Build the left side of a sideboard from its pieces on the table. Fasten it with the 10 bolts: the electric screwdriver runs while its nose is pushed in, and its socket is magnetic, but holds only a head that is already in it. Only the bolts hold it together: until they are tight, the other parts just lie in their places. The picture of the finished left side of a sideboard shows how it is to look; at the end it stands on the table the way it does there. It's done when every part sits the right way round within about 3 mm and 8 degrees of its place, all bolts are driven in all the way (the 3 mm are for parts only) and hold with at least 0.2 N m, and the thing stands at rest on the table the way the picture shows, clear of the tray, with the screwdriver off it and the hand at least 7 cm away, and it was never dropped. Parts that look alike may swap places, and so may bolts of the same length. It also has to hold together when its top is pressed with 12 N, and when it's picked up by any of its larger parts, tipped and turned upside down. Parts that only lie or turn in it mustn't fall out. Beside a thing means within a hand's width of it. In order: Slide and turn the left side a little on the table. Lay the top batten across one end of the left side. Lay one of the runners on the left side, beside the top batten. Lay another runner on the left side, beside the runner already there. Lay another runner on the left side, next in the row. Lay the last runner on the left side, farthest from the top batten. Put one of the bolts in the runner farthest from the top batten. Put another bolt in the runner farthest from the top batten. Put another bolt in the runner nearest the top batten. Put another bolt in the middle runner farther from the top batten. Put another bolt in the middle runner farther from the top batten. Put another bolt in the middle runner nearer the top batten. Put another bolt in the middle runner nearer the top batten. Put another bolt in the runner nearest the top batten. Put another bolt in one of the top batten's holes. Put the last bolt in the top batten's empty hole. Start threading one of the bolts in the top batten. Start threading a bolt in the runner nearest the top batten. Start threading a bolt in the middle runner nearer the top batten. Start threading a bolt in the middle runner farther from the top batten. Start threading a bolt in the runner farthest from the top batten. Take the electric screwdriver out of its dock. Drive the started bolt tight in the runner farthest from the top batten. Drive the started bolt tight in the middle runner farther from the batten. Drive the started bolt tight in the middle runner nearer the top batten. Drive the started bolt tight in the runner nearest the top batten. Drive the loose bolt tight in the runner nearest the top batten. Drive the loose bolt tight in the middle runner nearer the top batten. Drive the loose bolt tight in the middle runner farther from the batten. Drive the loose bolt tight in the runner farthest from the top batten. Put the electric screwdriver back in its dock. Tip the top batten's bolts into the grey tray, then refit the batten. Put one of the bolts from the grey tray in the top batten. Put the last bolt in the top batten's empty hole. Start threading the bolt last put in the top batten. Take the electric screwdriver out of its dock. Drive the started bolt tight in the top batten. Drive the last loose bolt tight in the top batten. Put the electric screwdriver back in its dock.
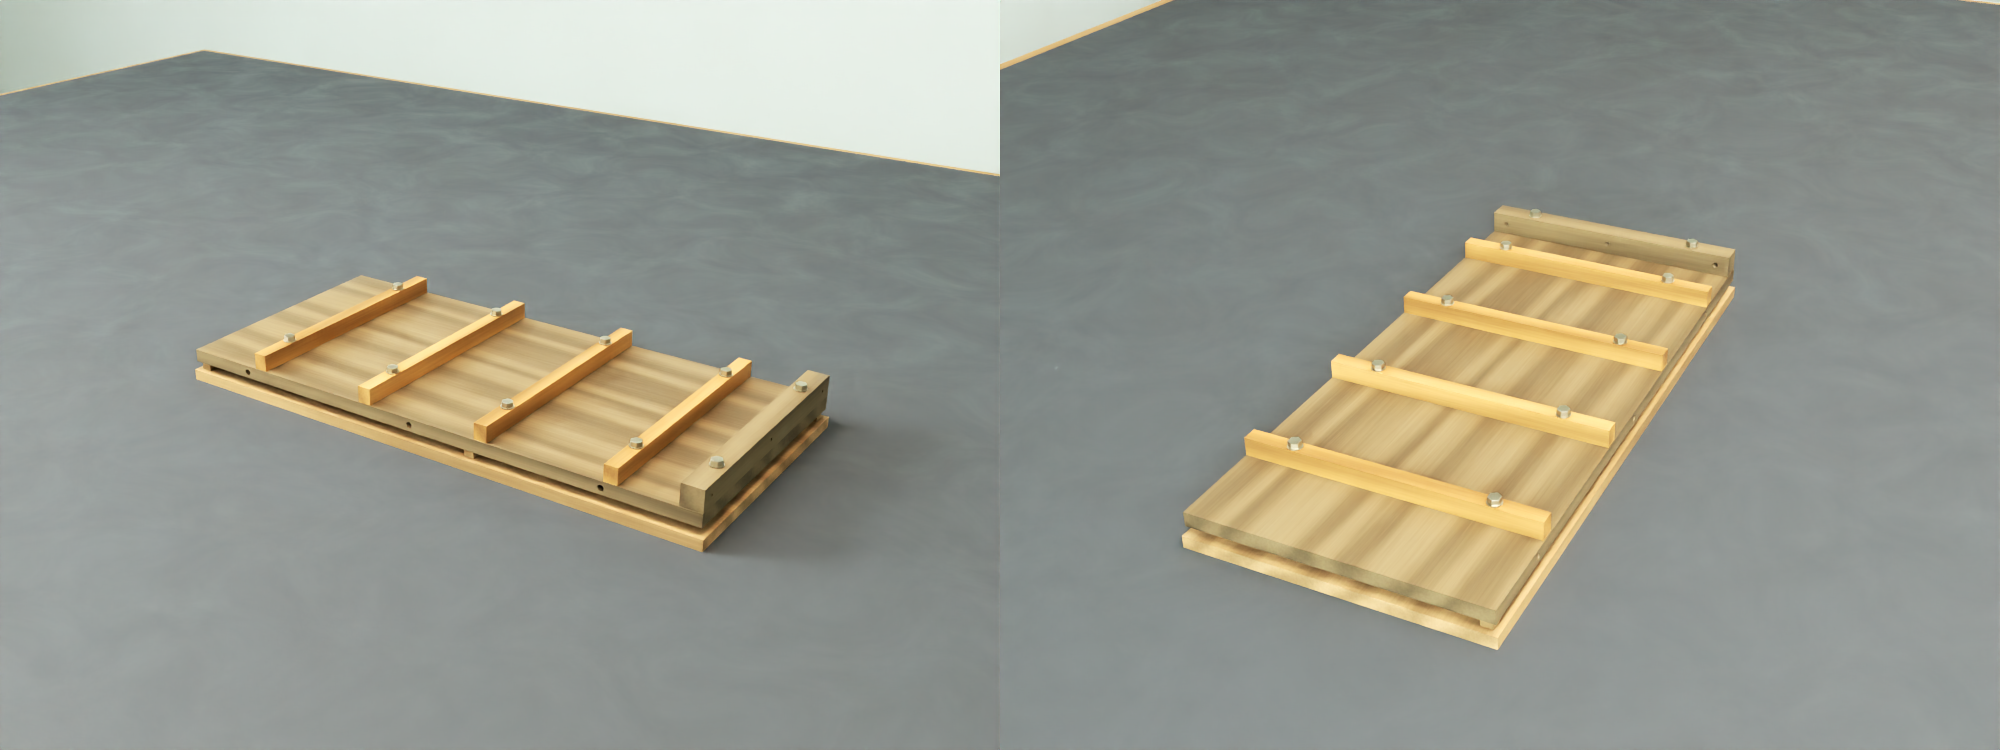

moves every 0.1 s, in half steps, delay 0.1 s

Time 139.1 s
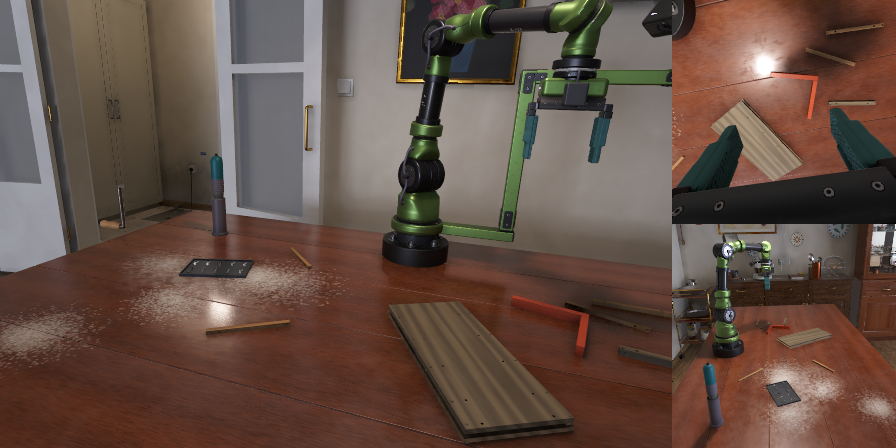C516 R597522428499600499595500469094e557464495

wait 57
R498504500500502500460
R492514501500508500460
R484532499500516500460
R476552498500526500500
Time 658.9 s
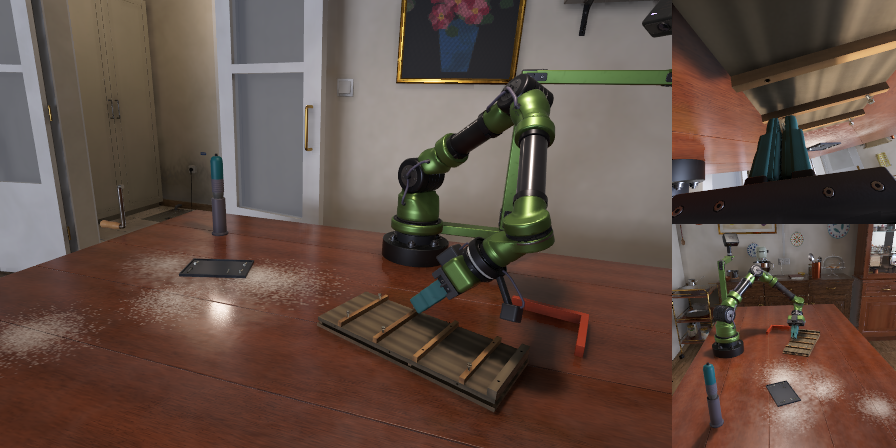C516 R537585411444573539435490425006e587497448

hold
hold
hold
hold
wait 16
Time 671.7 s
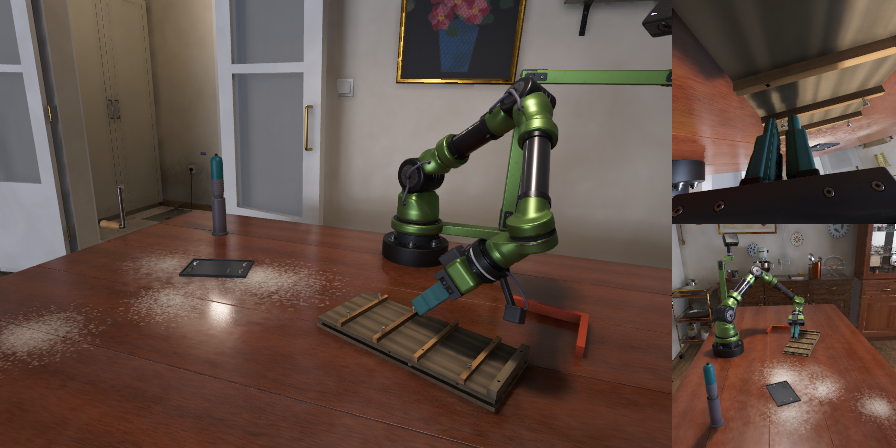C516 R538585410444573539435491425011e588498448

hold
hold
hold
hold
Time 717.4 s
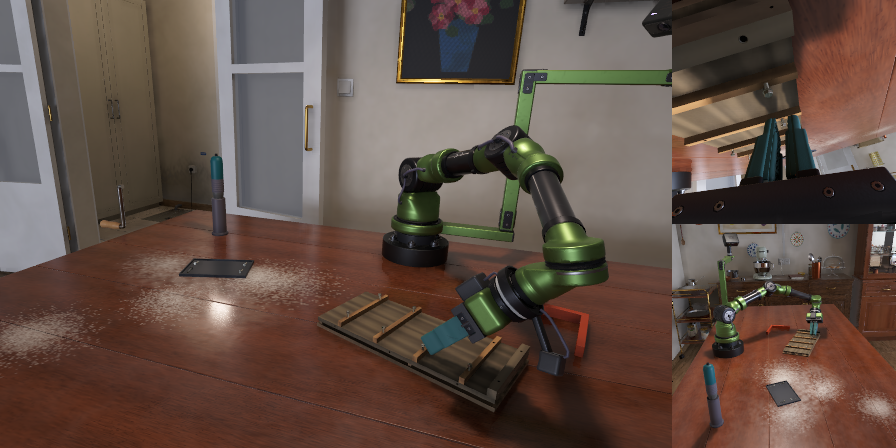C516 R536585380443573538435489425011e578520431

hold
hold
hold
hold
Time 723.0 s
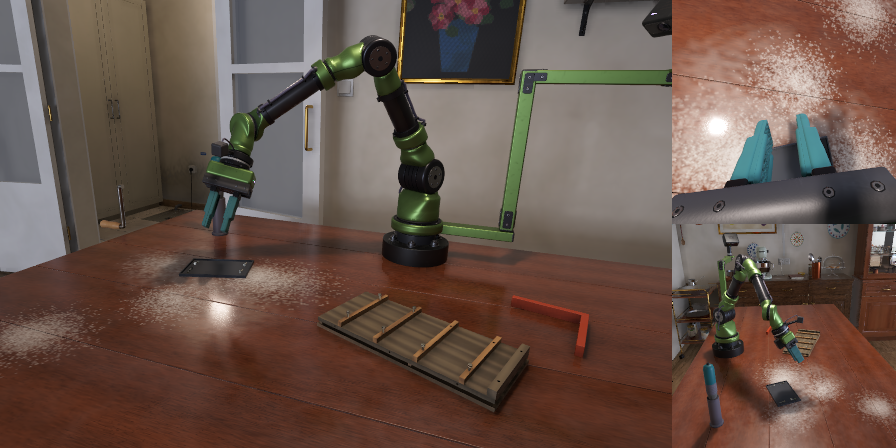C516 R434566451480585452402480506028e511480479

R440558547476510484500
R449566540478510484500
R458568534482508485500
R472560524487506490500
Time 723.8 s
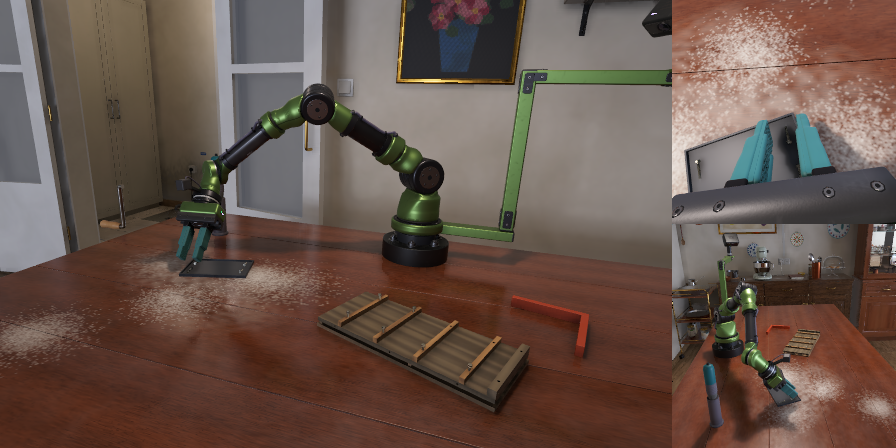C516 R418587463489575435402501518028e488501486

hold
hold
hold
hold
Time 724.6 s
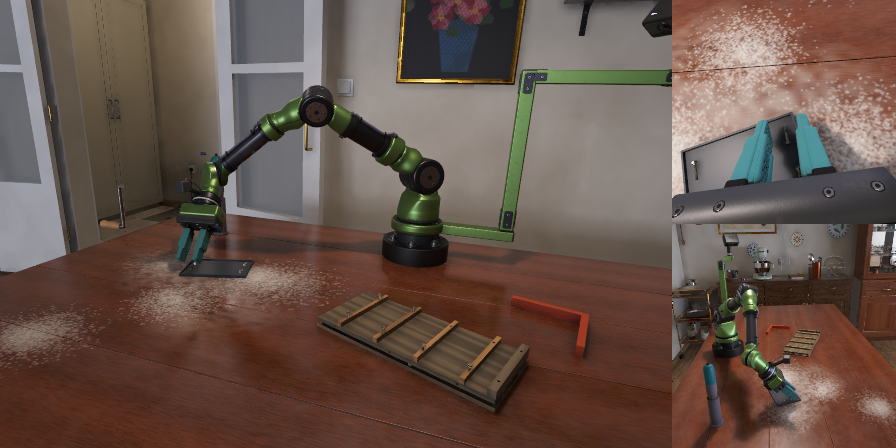C516 R418588463489575435402500518028e488502485

hold
hold
hold
hold
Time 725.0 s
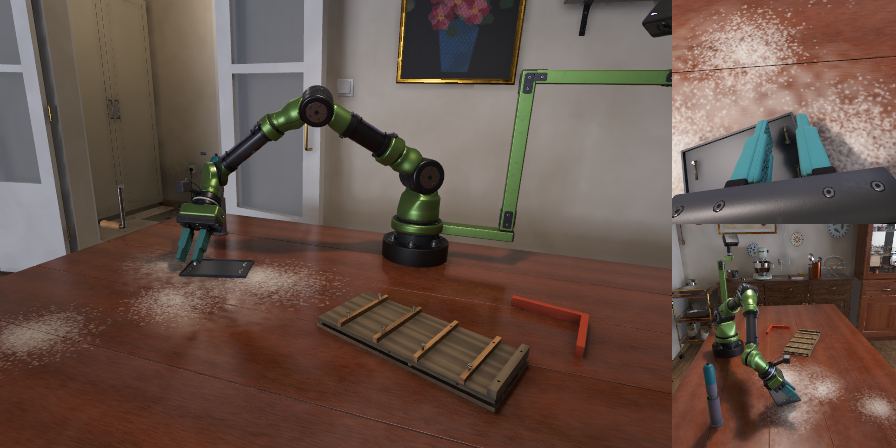C516 R418588463489575435402500518028e488502485

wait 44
R500500500500500500485
R500502500
hold
R500504500
R500504500
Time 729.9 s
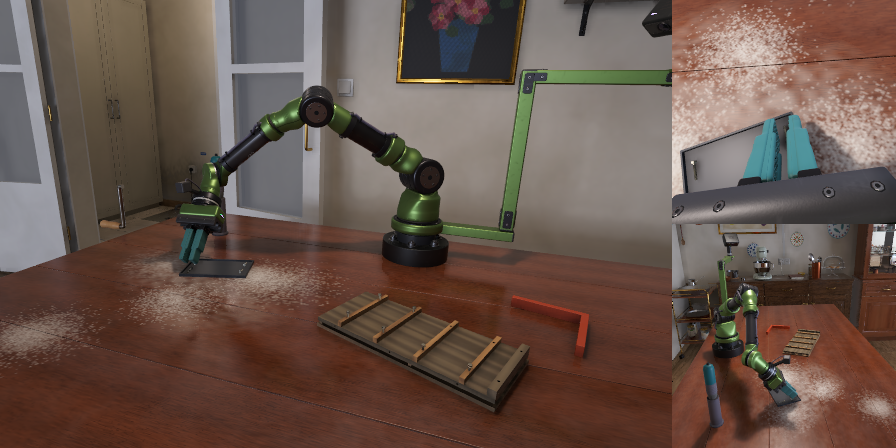C516 R418589463489575435402500518013e488502485

R500504502
R500504502
R500506500
R502510500
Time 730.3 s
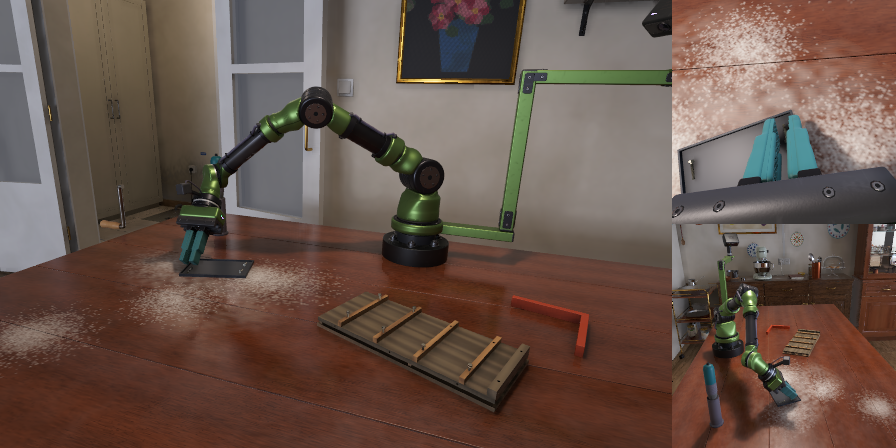C516 R418590463489575435402500518013e487503485

R502508500
R500506500500502500500
R502504498500508500500
R505502497502514500500
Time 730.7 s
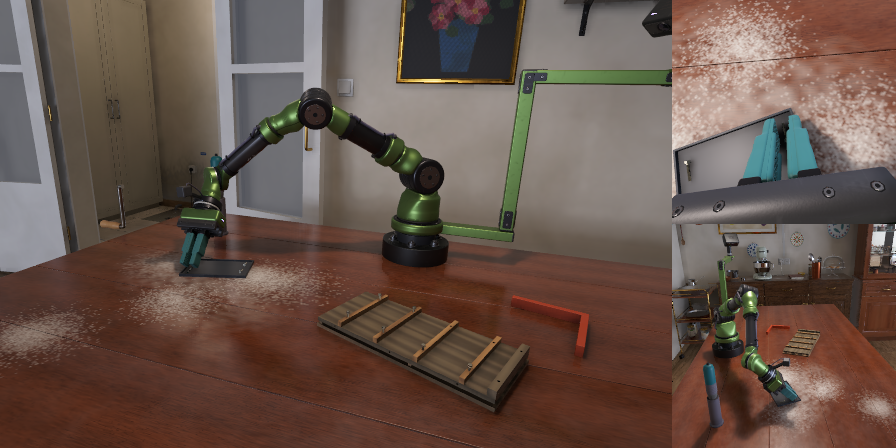C516 R418591463487575435402500520013e487503484

R504500499502520500500
R506500499500524500500
R506500499500524500500
R504500499500522500500
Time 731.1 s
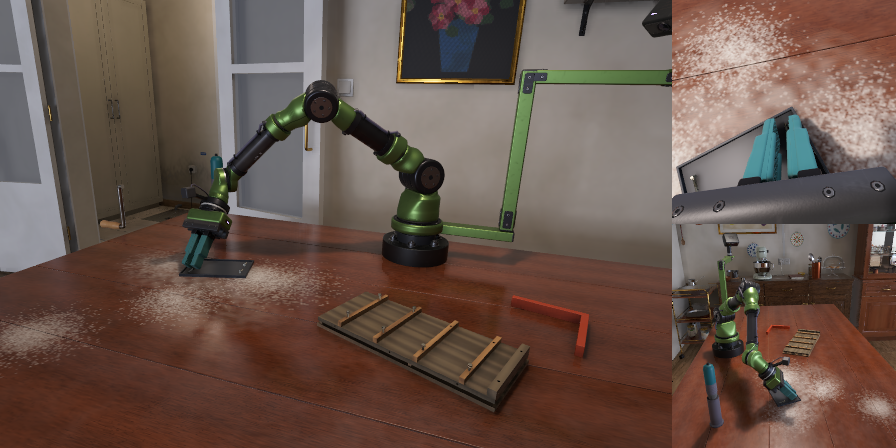C516 R420591462476575439407500537013e491498481

R502496498
R500490500500504500515
R498486500
R496484497
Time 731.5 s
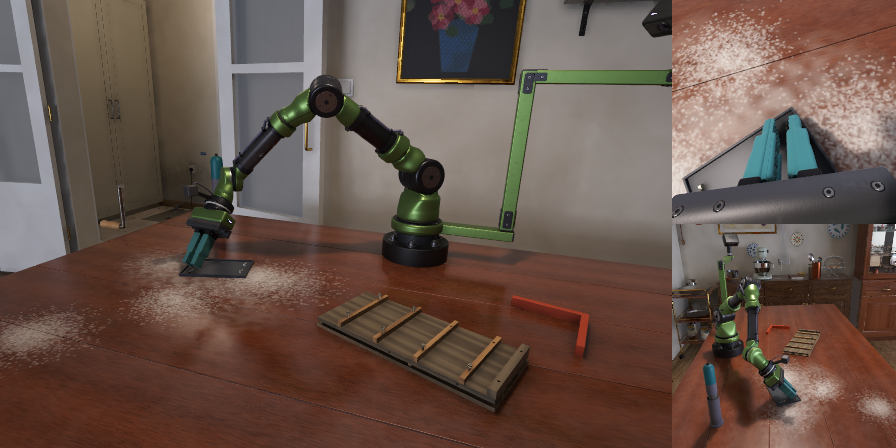C516 R420590462473575440409500542013e493496480

R496488497
R498494500
hold
hold
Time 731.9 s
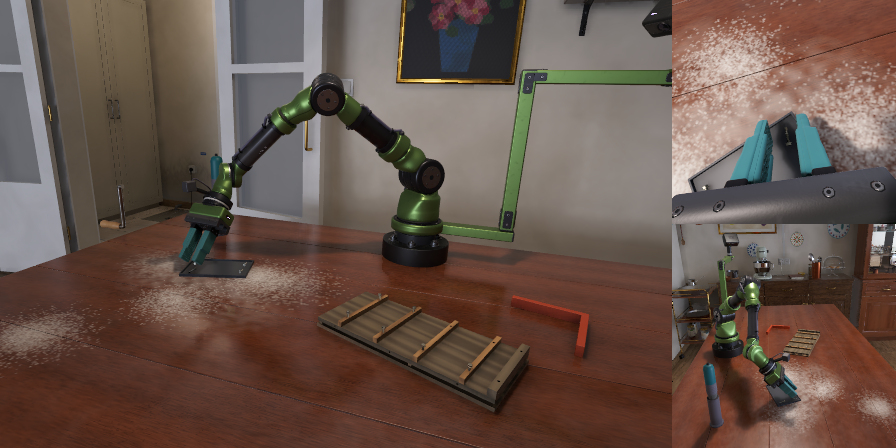C516 R419588462473575440409500542028e494496480

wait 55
R500500500500500500485
R500504500500502500500
R500508502500504500500
R500510502500506500500
R500510502
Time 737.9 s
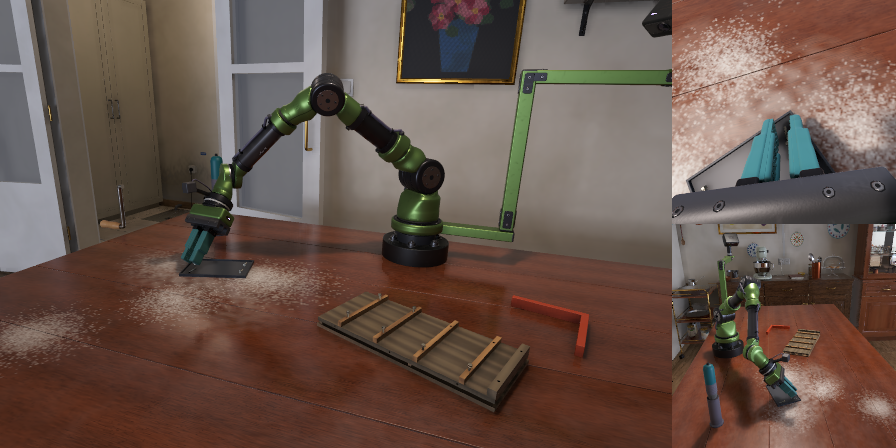C516 R419589462471575441410500544013e493496480

R502510502500502500500
R500510500500502500500
R500510500
R500510500
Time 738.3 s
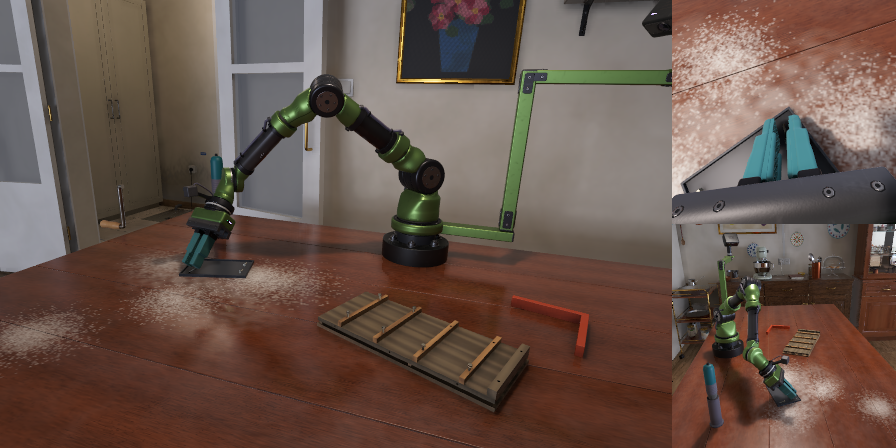C516 R419591462470575441411500546013e493497479

R500508500
R500506500500500500487
hold
hold
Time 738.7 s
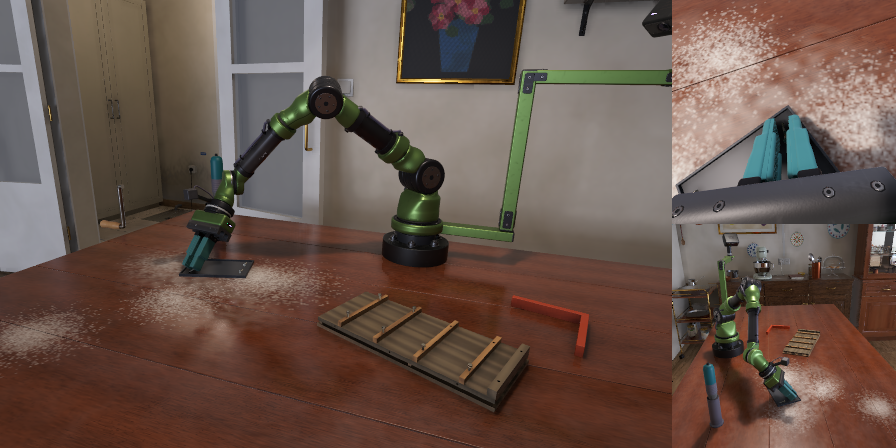C516 R419592462470575441411500545011e492497480

hold
hold
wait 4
Re496498510
hold
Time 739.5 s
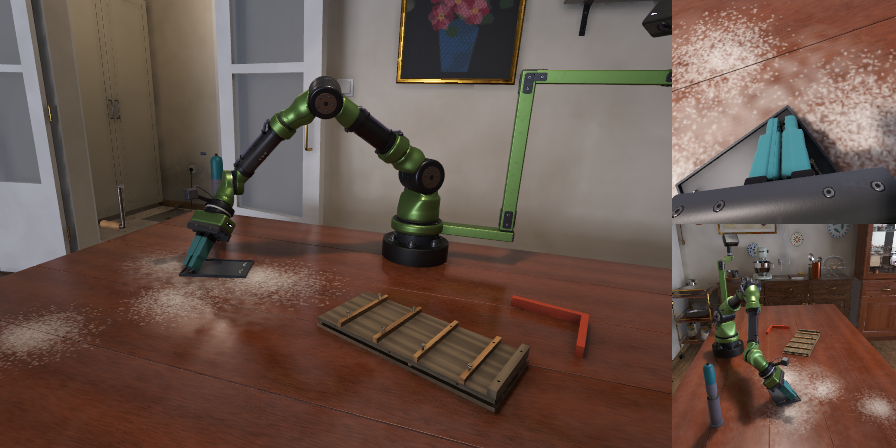C516 R419592462470575441411500546006e492497481

hold
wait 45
R500502500
R500498500
R505488497
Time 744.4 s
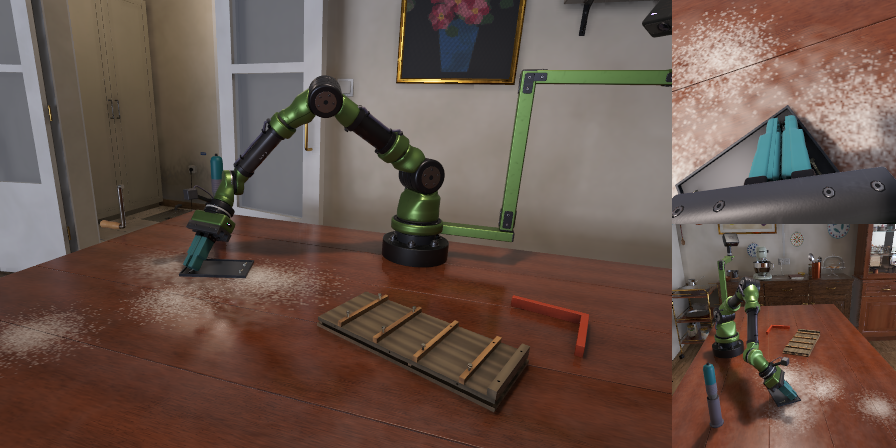C516 R419592463470575441411500546006e492497481

R511476492506498501500
R527470486514496502500
R546466477520494501500
R564466466528490503500
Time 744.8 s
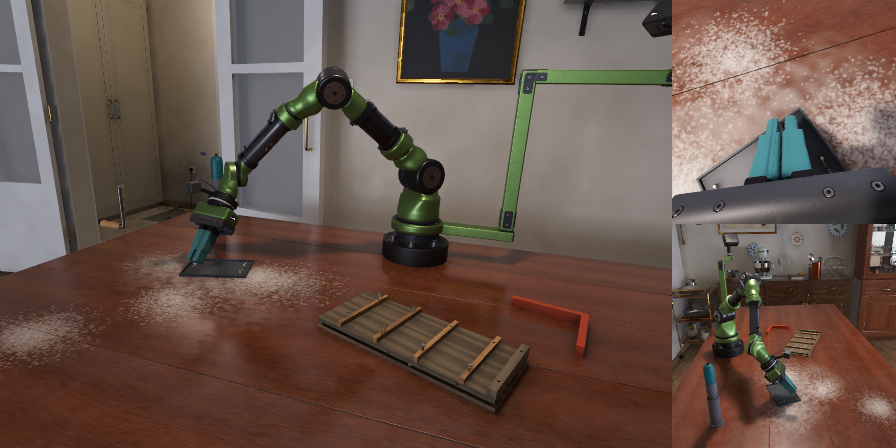C516 R425586459471580448410495543006e500490477

R577470460536486502500
R586472457538484500500
R586472455540484500500
R586472455541484498500
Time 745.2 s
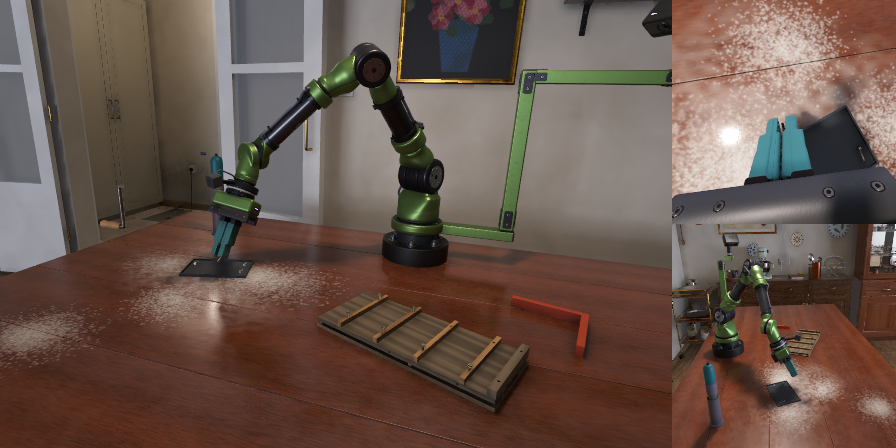C516 R443579450474591469406483529006e520479468

R586472455539482498500
R586474455539482496500
R586474457539484494500
R586474457539484494500
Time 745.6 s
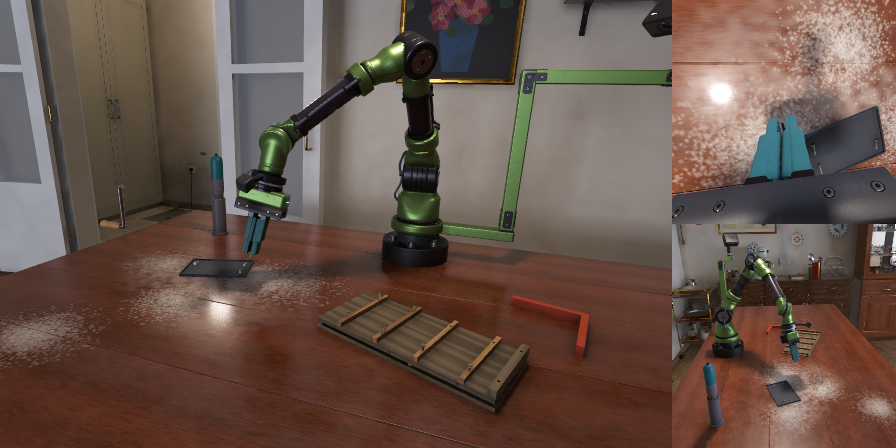C516 R462573441478597494403479511006e540477460

R586476457540482492500
R586480455538482492500
R586486455533482495500
R588492456531482499500
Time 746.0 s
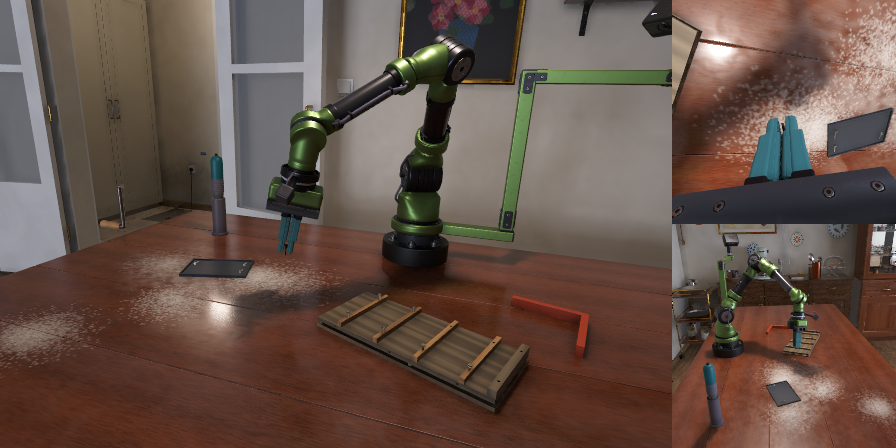C516 R481569431481596518402482492006e554480454

R590502456526480502500
R590512458520480503500
R590516460517480505500
R592518460517480507500
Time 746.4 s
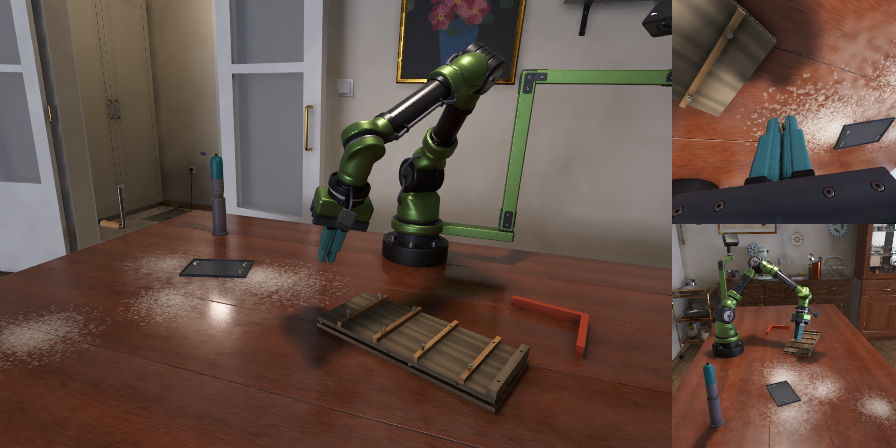C516 R501570422474592531405482474006e568484451

R592520458517480507500
R590522458519482505500
R590522458519482505500
R588522458519482505500
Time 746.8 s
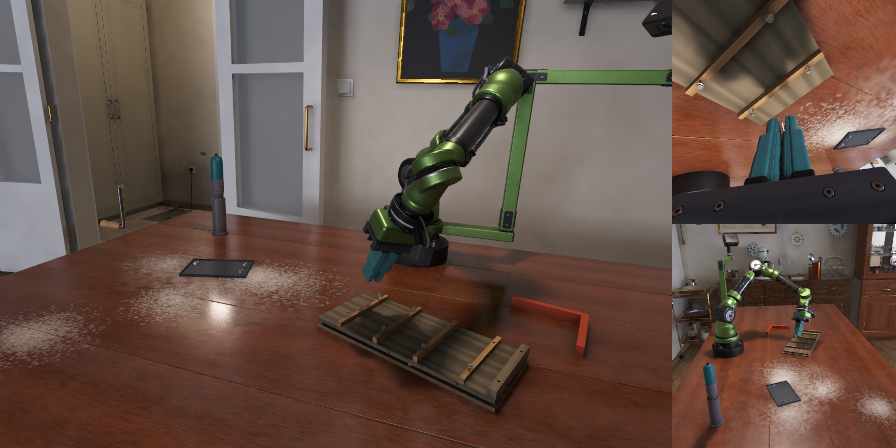C516 R521575412464585539411482458006e580492448

R586520457519482505500
R586516459520482503500
R585516461520482503500
R577518464518484503500
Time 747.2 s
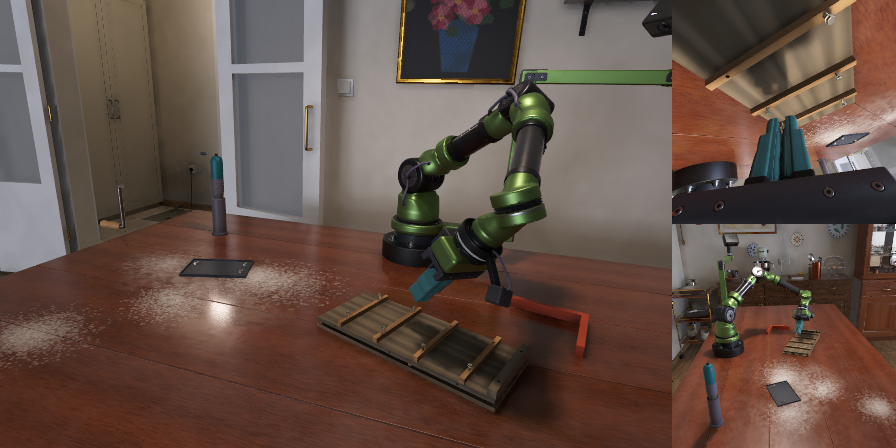C516 R540578403455577545419486443006e588502445

R559522471514490502500
R540524480510494502500
R522524489506496501500
R509520495
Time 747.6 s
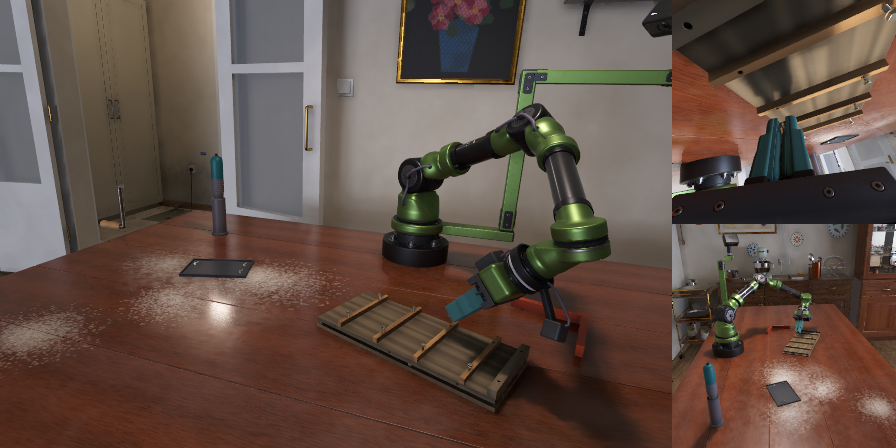C516 R550583399451572549422490438006e590510441

R500514498
hold
R500502500
hold
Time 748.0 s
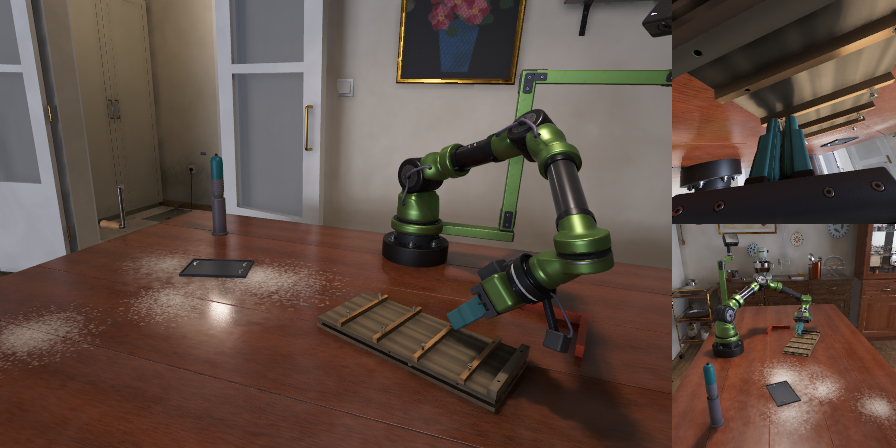C516 R550585398451572549423490438006e590512440

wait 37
R500504498
R500506498
R500506500
R500506500
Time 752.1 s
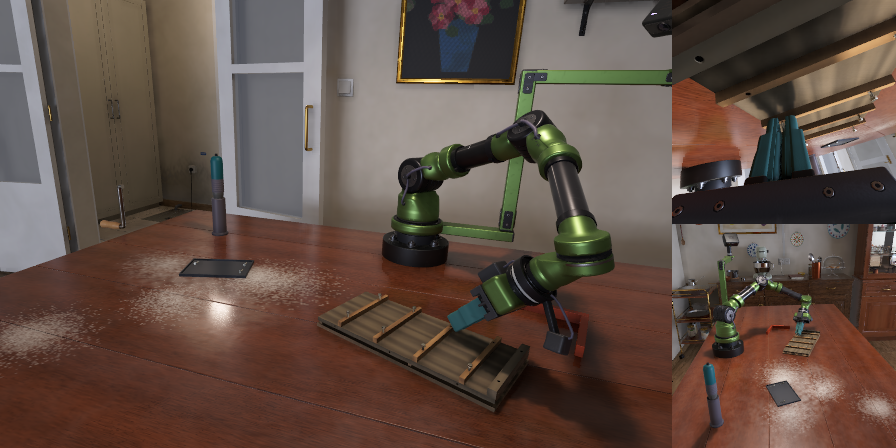C516 R550586398451572549423490438006e590513440

hold
R500500500
hold
hold
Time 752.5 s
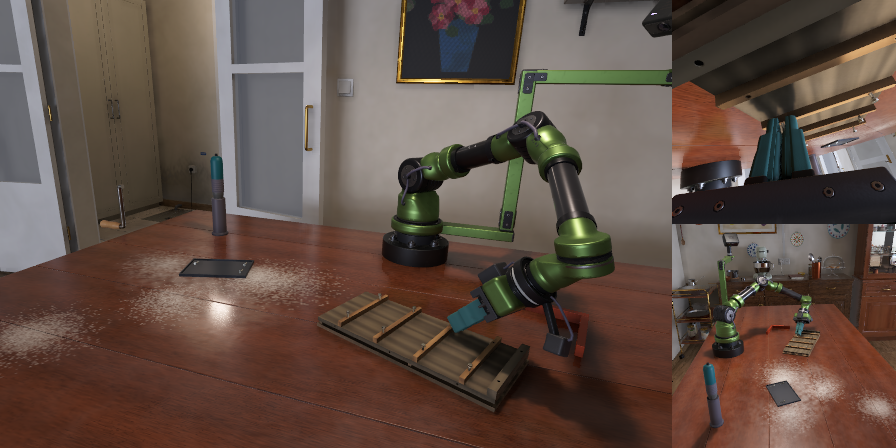C516 R550586398451572549423490438006e590513440

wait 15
R500498500
R500496500
R500494502
hold
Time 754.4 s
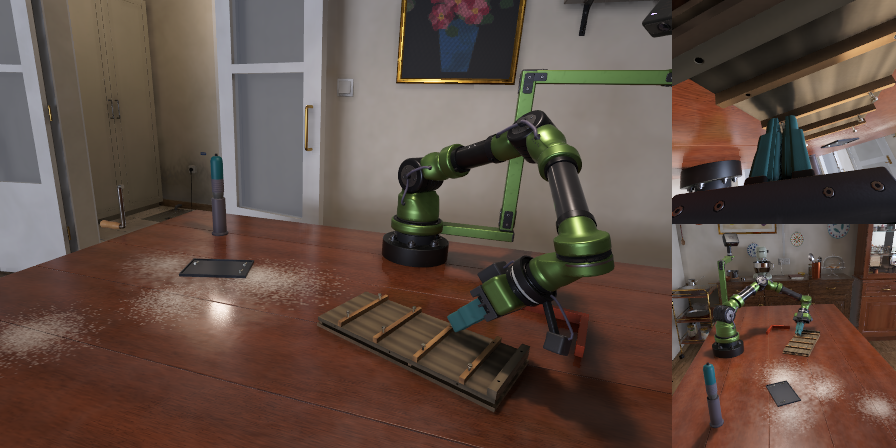C516 R550586398451572549423490438006e591512440

R500500498
R500502498
hold
hold
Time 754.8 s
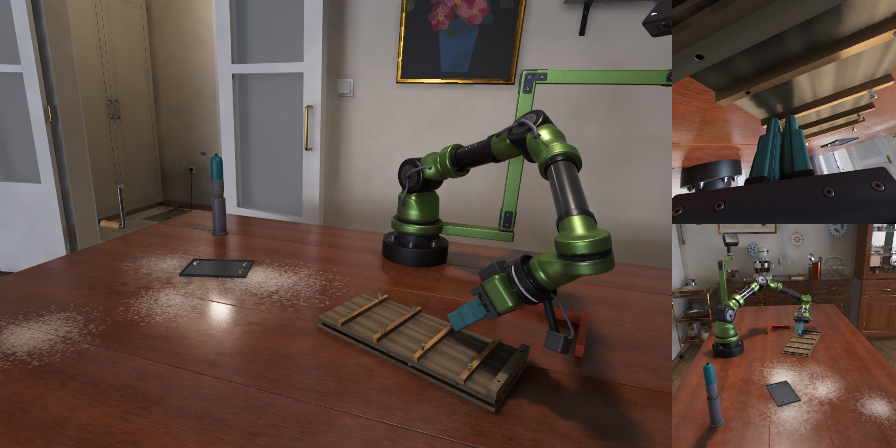C516 R550586398451572549423490438006e590513440

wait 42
R500500502
R500502502
hold
R502504500
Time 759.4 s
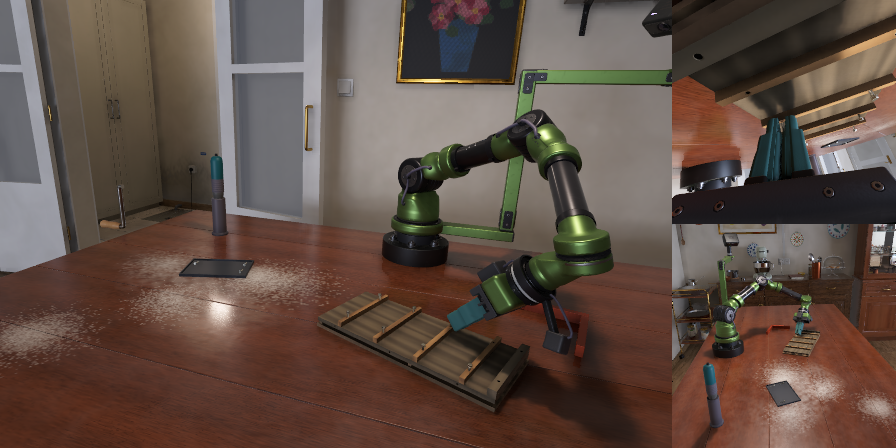C516 R550586398451572549423490438006e591513440

R502506500
R500506500
R500506500
R500500500
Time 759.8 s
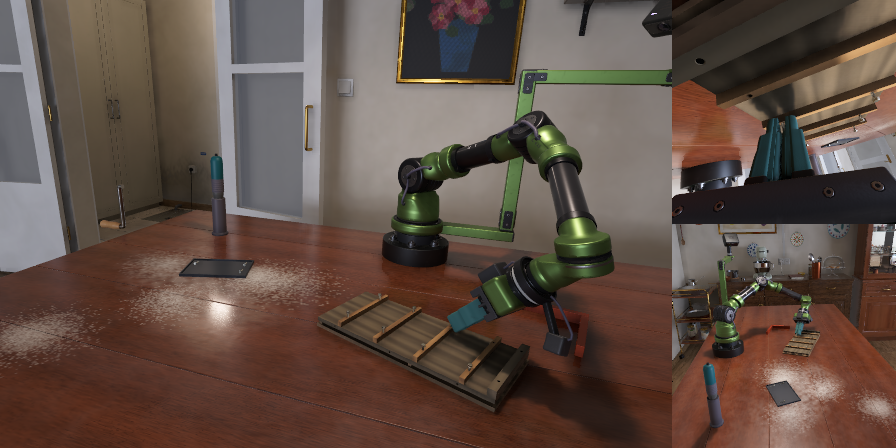C516 R550586398451572549423490438006e591513440

hold
hold
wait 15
R500498500
R500494500
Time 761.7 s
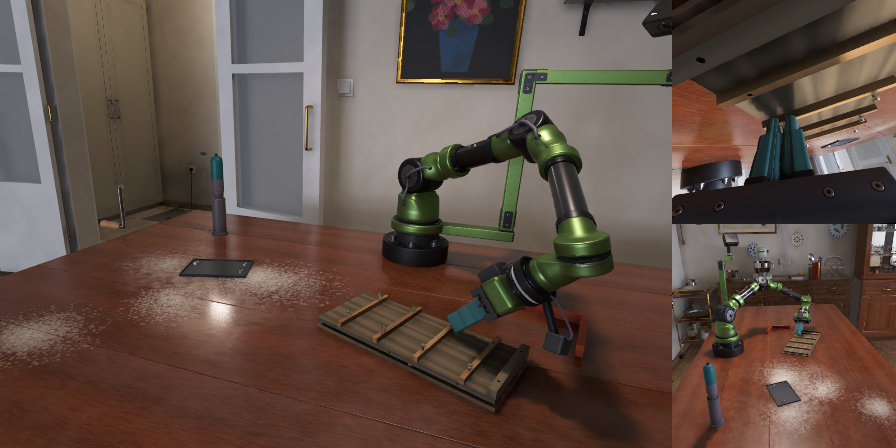C516 R550586398451572549423490438006e591513440

R500494500
hold
R500502500
hold
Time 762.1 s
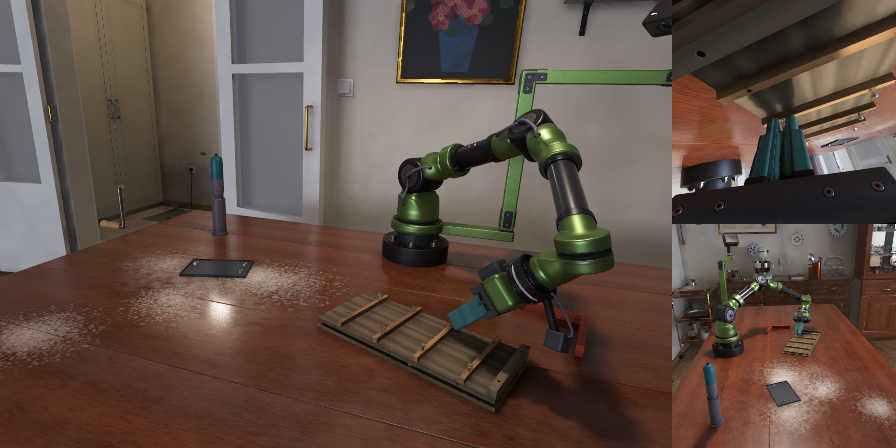C516 R550586398451572549423490438006e591512440

hold
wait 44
R498500502
R498502502
R500504500
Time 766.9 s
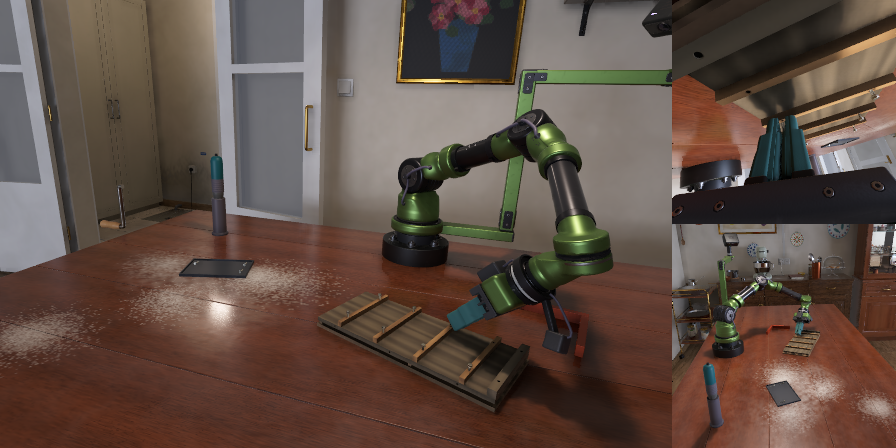C516 R550586399451572549423490438006e591512440

R500506500
R500506500
R500500500
hold
